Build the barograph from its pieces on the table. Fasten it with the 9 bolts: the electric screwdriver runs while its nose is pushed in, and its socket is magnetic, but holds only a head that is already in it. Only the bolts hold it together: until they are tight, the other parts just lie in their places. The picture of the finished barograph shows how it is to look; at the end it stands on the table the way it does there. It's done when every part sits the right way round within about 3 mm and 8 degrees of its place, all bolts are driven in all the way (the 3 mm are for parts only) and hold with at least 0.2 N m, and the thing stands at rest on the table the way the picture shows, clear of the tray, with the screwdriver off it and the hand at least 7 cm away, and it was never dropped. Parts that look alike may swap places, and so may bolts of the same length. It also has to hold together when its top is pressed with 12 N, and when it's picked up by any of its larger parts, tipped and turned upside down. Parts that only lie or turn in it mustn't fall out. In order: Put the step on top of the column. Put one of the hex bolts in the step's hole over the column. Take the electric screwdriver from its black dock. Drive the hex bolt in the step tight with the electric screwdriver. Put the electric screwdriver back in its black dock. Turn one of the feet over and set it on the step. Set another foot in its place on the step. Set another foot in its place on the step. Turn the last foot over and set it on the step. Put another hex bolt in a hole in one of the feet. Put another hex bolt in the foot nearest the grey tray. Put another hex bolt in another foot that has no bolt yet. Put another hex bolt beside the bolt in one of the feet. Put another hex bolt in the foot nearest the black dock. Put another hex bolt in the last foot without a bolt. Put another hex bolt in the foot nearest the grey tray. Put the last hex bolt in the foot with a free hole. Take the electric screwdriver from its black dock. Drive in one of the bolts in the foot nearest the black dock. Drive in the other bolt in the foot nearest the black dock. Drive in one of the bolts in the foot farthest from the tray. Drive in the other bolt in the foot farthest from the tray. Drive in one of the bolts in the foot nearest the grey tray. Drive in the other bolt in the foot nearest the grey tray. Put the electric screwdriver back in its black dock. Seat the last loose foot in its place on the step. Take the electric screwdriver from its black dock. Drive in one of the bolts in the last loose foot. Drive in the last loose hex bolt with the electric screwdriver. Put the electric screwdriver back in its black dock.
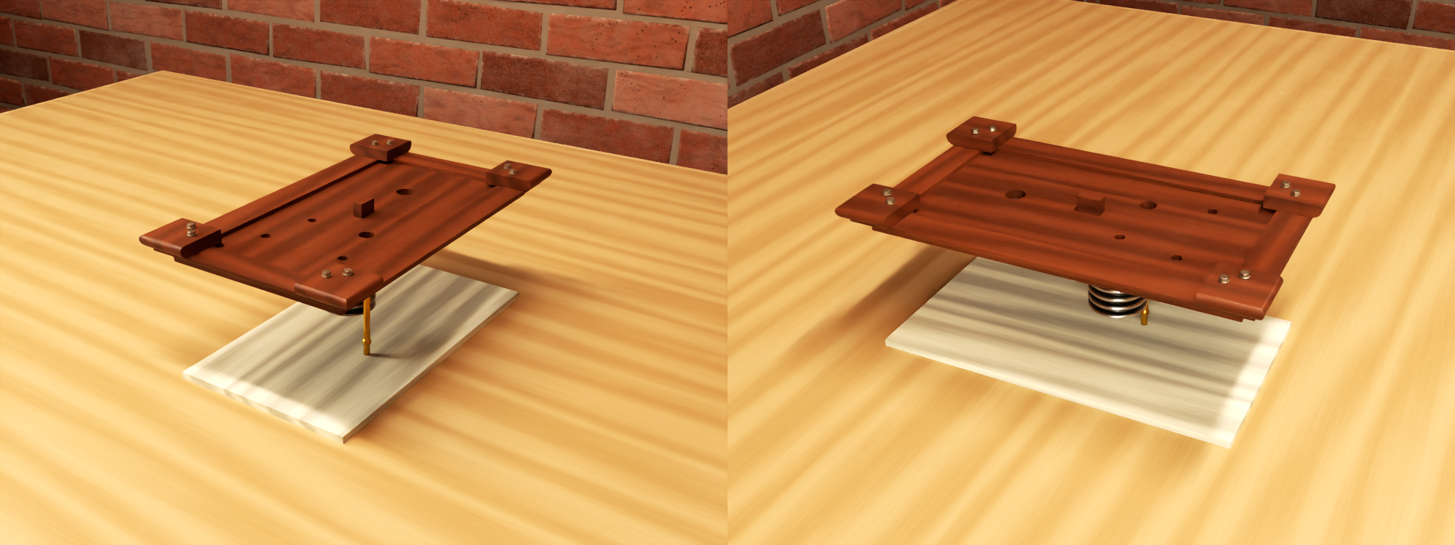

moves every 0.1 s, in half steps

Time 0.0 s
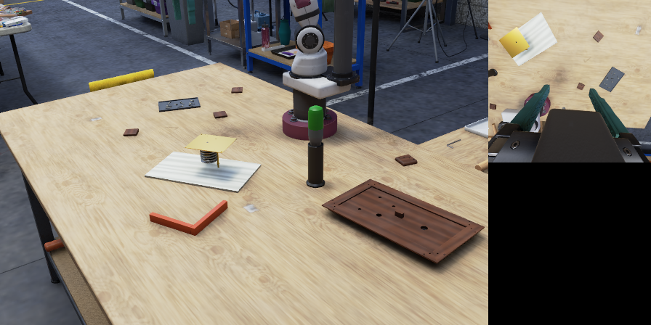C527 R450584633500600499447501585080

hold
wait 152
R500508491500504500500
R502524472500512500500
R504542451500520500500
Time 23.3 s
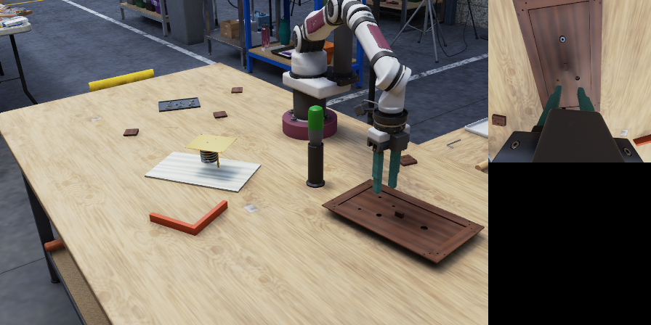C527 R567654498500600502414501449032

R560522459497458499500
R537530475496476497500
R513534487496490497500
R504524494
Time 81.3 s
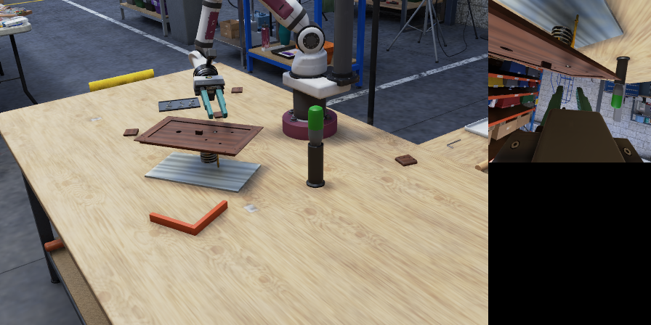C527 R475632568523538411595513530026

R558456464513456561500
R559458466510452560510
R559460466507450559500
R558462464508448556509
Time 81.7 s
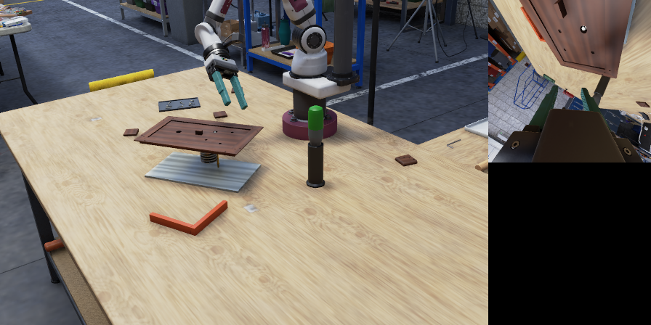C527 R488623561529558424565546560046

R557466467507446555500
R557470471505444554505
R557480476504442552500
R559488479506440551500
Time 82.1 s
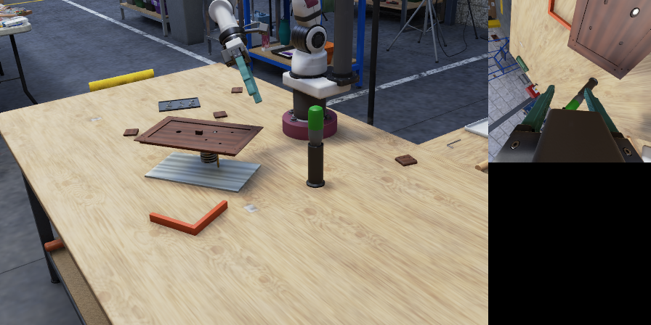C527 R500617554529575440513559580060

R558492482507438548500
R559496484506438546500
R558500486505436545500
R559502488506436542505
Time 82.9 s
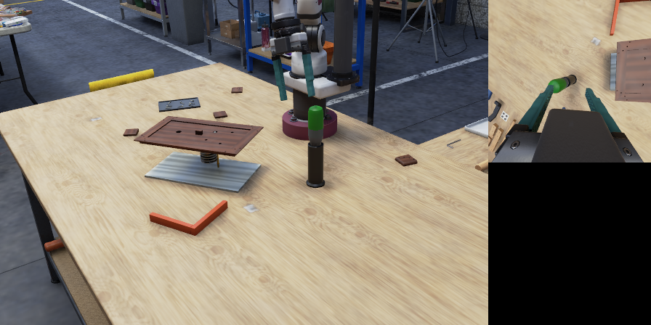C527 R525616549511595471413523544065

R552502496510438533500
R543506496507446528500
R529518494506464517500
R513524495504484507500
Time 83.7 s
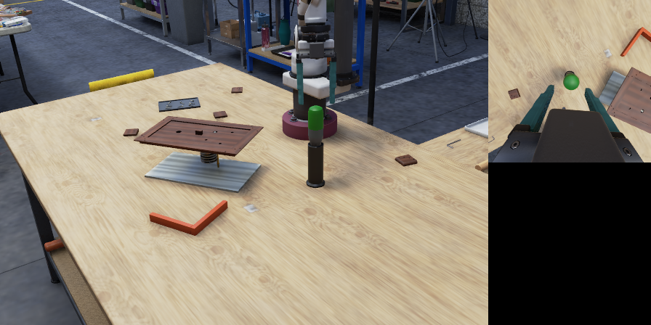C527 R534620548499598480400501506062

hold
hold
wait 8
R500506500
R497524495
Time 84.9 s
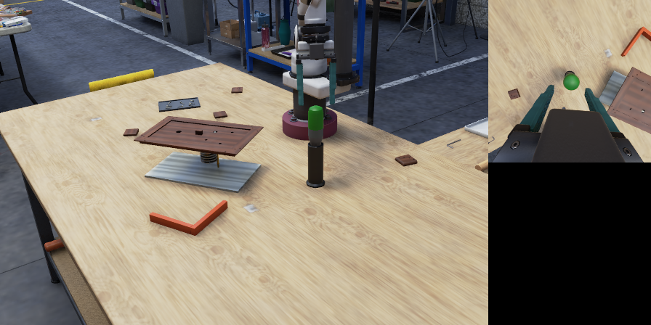C527 R534621547500598480400501506062

R496544488
R495558485
R496558484
R498546487
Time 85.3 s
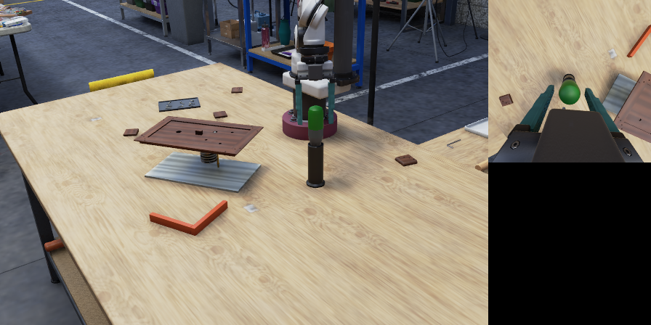C527 R533633544500598480400501506062

R500534491
R499524494
R500520496
R503516496
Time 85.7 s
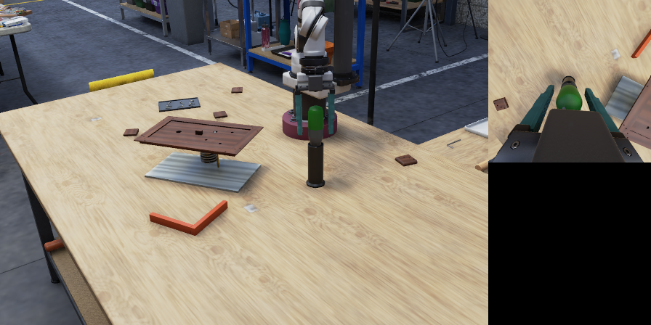C527 R533638543499598480400501506062

R503514496
R502508499
hold
hold
R500500500500500500460
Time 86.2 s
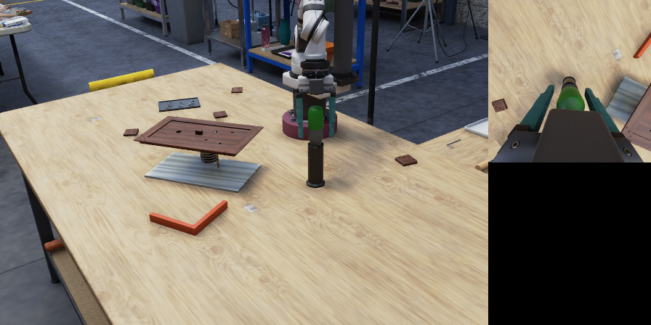C527 R533640543499598480400501506062

R500500500500500500460
R500500500500500500460
R500500500500500500460
R500500500500500500463
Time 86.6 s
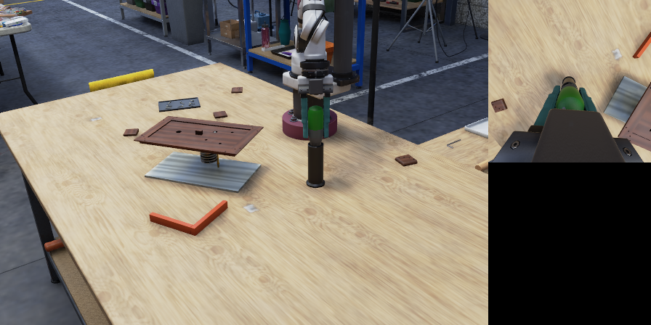C527 R533640543499598480400500506037

hold
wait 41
R502482499
R503456501
R499438503
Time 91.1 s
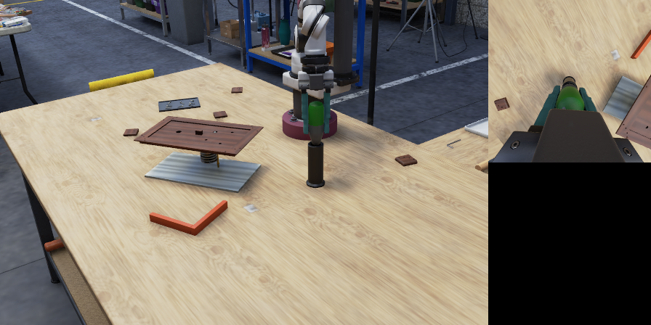C527 R534635543499598480400501506037

R496432502
R496430497
R498432496
R496434497
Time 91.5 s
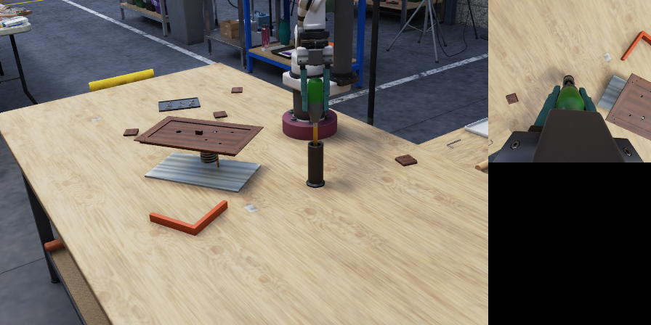C527 R533620543499598480400501506037

R495434498
R487446502500502500500
R476466506500508500500
R456484511500516500500
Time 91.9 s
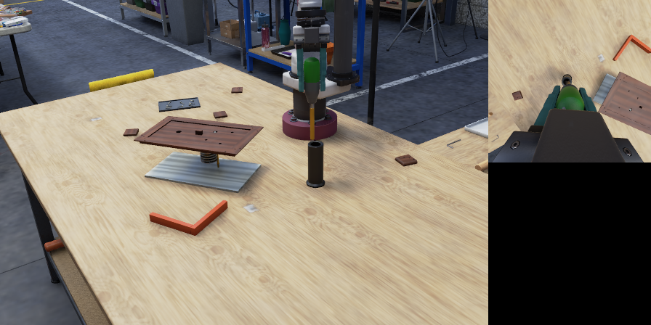C527 R530610543499598480400501509037

R435494517498526501500
R420500523498532501500
R412502526501534502500
R407500529502534504500
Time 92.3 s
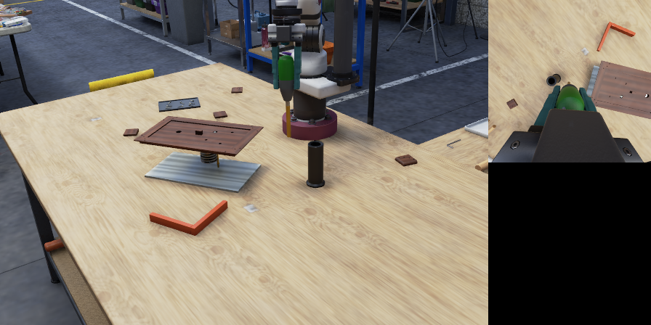C527 R514609548496598479405502530037

R406496532501534502500
R409496537501534502500
R412498543502534504500
R414500543502534504500
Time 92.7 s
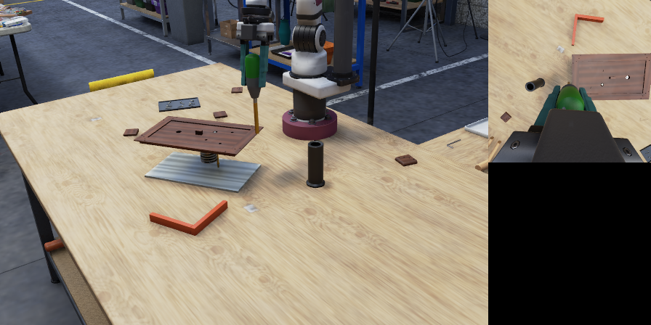C527 R497609555491598481413502550037

R413502542501534502500
R417502540501532502500
R422500537499528503500
R441504530501522502500
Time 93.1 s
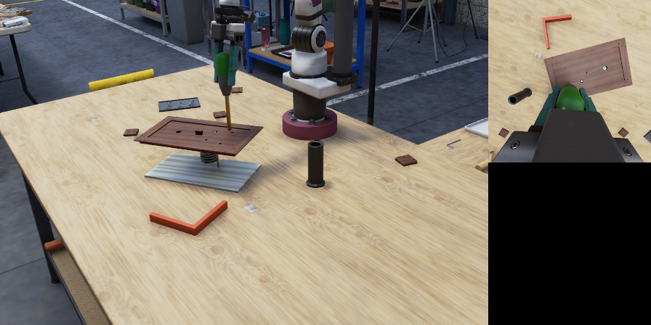C527 R477610565487598484429502571037

R463508519501516502500
R480508510
hold
hold
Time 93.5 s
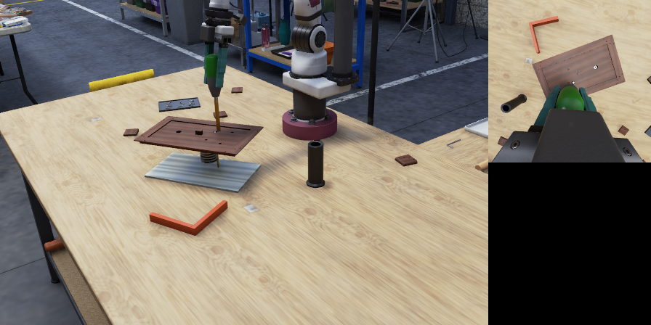C527 R472611568485598485434501575037

hold
hold
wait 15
R499498503
R493498508
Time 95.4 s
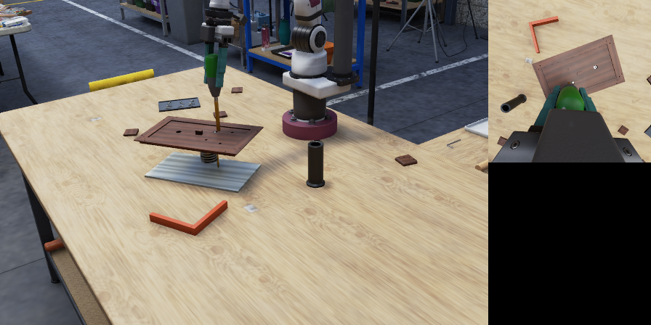C527 R472611568485598485434501575037

R486498512
R486500512501502502500
R490502512
R496502506500500500500
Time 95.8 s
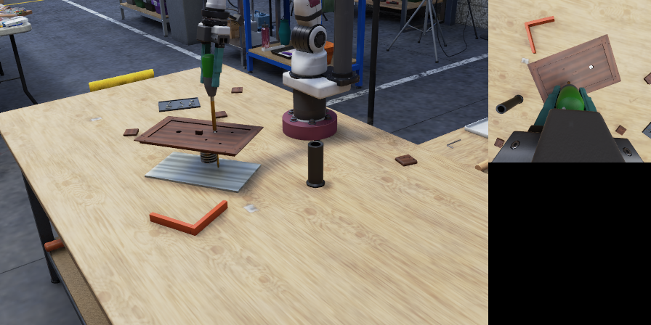C527 R469612570484598485435501576037

R499504503
R501504502
R501504502
R500504500
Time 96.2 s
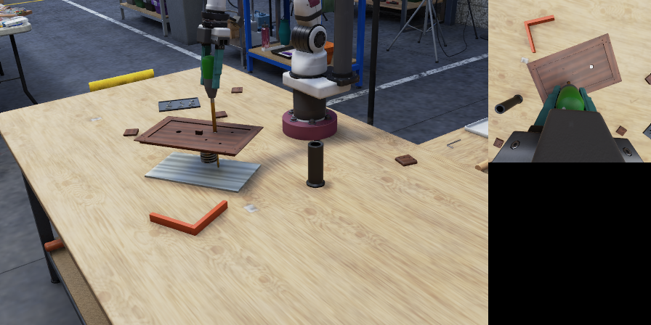C527 R469613571484598485435501576037

hold
R500500500
hold
hold
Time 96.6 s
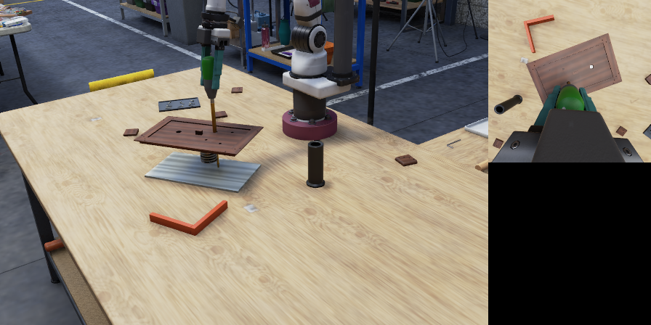C527 R469613571484598485435501576037

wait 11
R500502500
R500504500
hold
R500504500
hold
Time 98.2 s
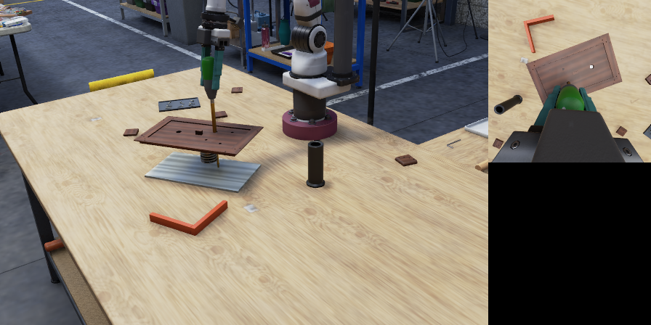C527 R469614571484598485435501576037

hold
R500506500
hold
hold
hold
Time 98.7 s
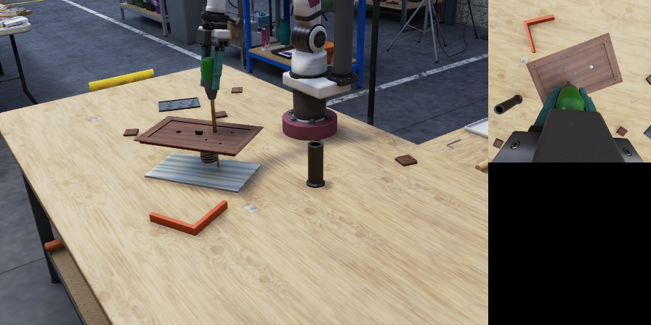C527 R469614571485598485435502576037

hold
R498504501
R497504499
R497504499
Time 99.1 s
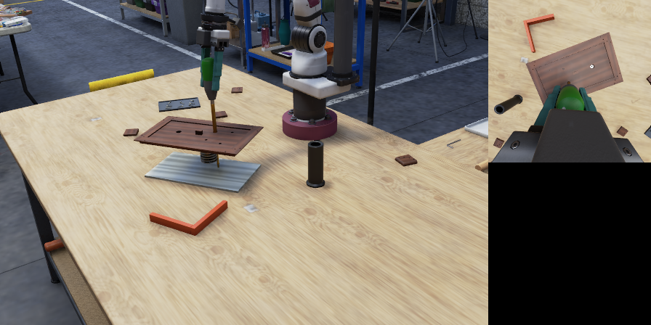C527 R469614570485598485435502576037

hold
R498506501
hold
hold
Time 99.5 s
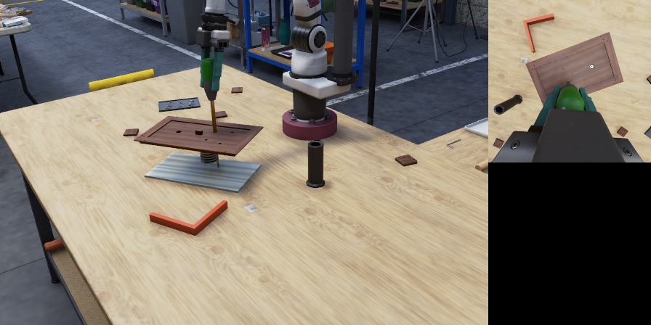C527 R469614571485598485435502576037

hold
hold
hold
hold
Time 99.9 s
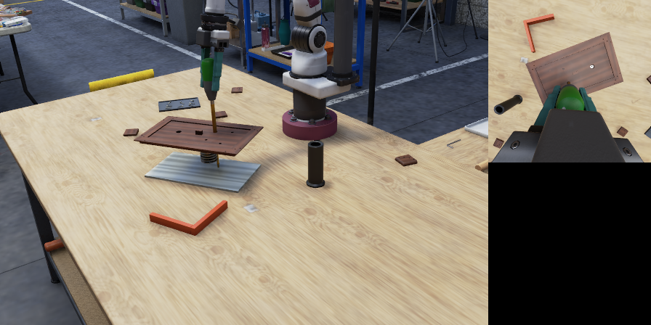C527 R469614571485598485435502576037

hold
hold
hold
hold
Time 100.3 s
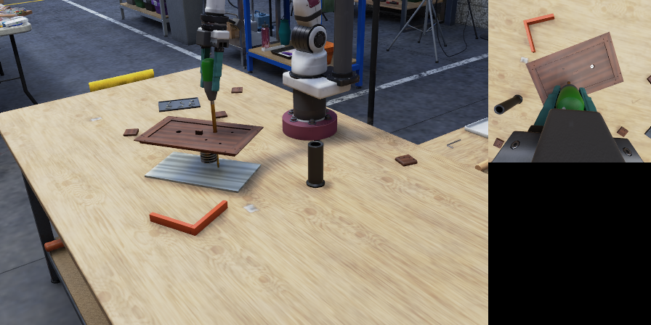C527 R469615571485598485435502576037

hold
hold
hold
hold
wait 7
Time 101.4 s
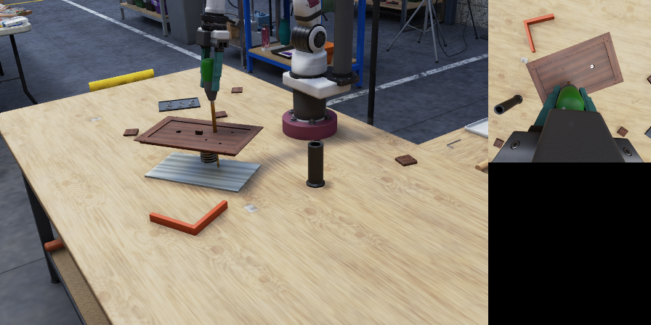C527 R469615571485598485435502576037

R500504500
hold
hold
R500504500
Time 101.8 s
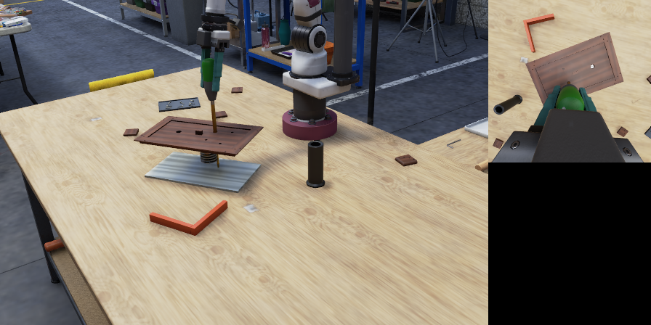C527 R469615571485598485435502576037

R500506500
hold
hold
hold
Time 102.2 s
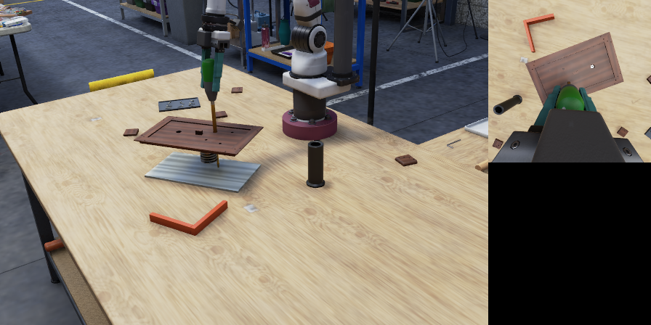C527 R469615571485598485435502576037

hold
hold
hold
R498506501
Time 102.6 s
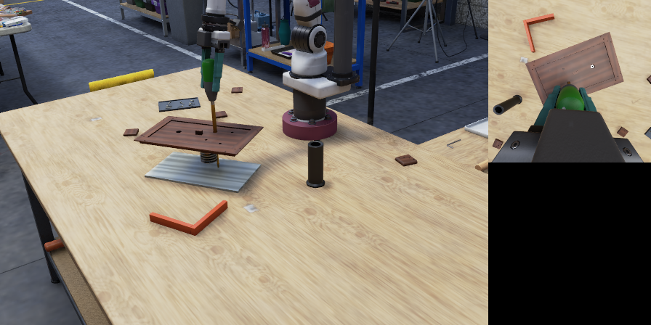C527 R469615571485598485435502576037

hold
hold
R500504500
hold
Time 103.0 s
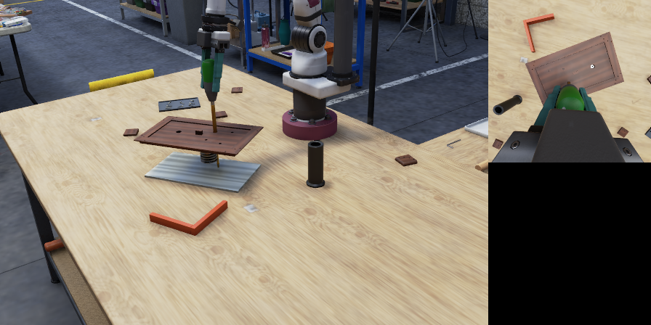C527 R469615571485598485435502576037

R500506500
hold
hold
R497504499
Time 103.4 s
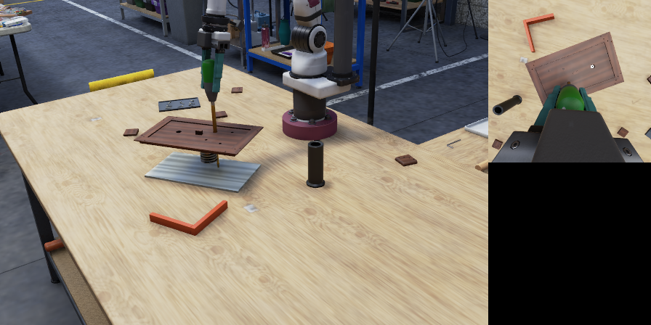C527 R469615571485598485435502576037

R497506499
hold
hold
hold
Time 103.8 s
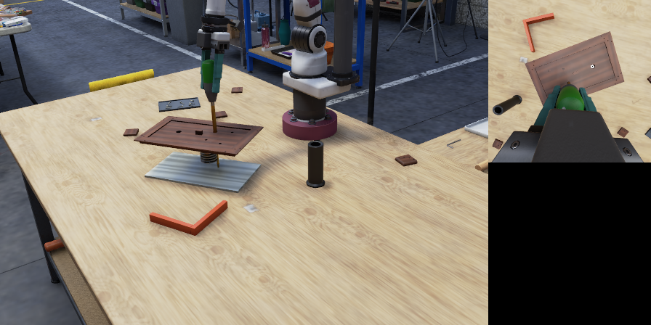C527 R469616570485598485435502576037

R500504500
hold
hold
R498504501
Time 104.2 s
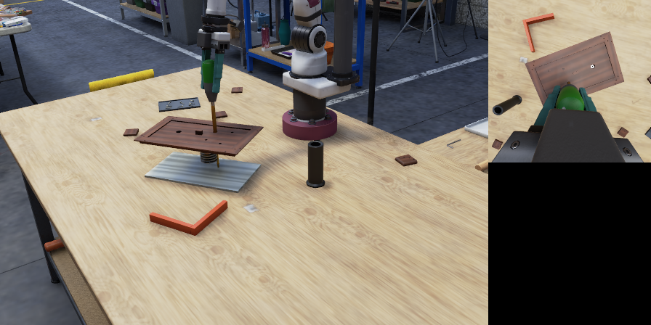C527 R469616570485598485435502576037

hold
hold
R499504498
hold
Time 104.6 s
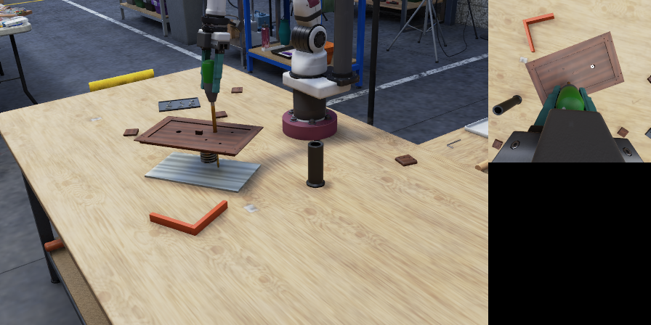C527 R469616570485598485435501576037

hold
hold
hold
hold
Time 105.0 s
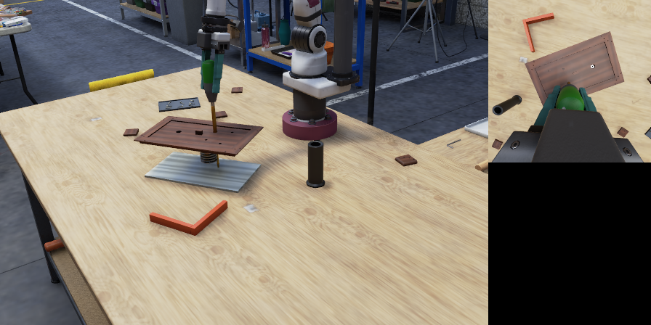C527 R469616570485598485435501576037

R499504498
R499506498
R500506500
hold
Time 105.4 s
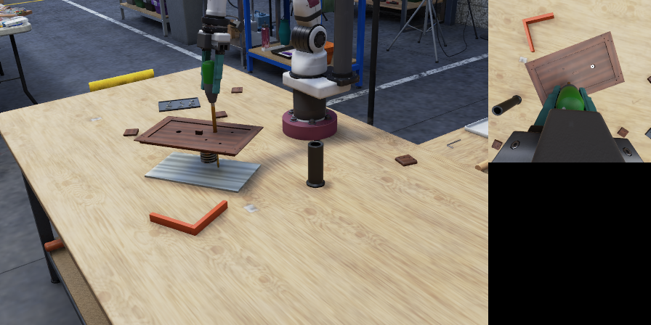C527 R469616570485598485435501576037

hold
hold
hold
R500506500
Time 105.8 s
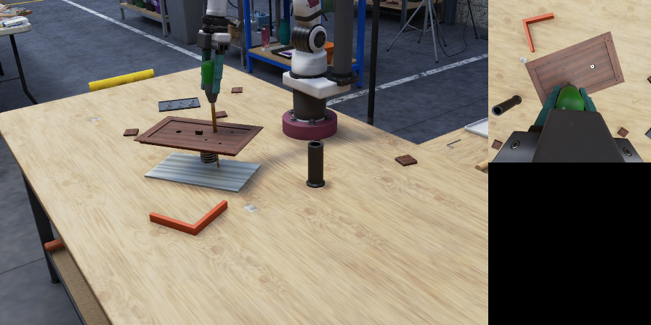C527 R469616570485598485435501576037

hold
hold
hold
hold
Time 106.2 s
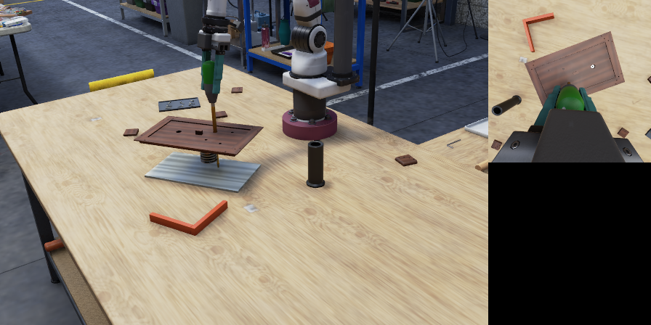C527 R469616570485598485435501576037

hold
R498506501
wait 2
R500504500
hold
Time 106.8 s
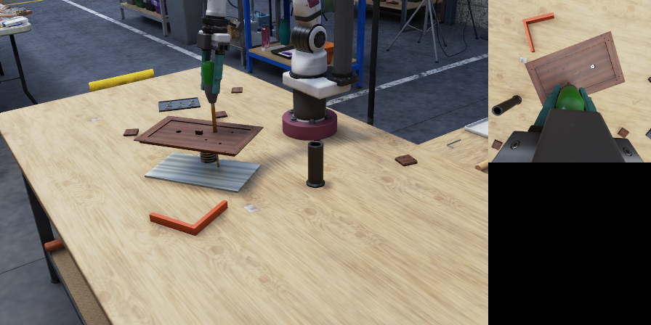C527 R469616570485598485435502576037

hold
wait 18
R500500500
R498484501
R498470501
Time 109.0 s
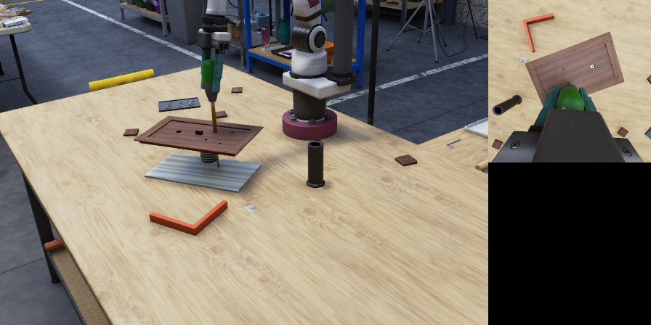C527 R469615571485598485435502576037

R497462499
R504462498500498500500
R518468491500494500500
R538480478500486500500
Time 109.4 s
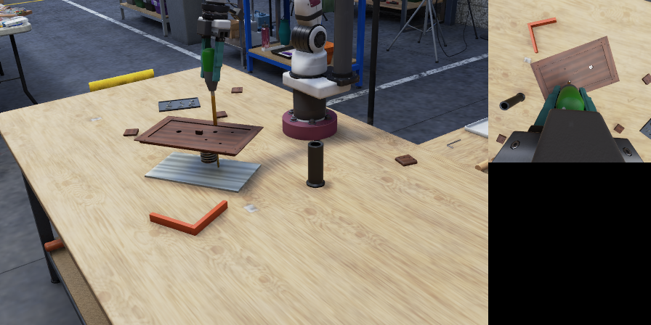C527 R471607570485598485433501574037

R564492463500478500500
R581500452500472500500
R586502449499468498500
R587502451498466496500
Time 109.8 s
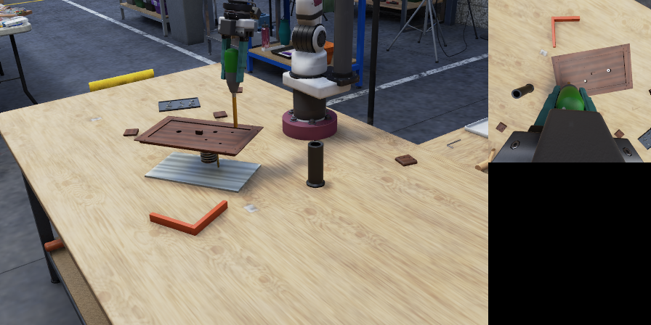C527 R486607560487598483420500560037

R590502457499466498500
R591504458499466498500
R594506459501466497500
R597506462501466497500
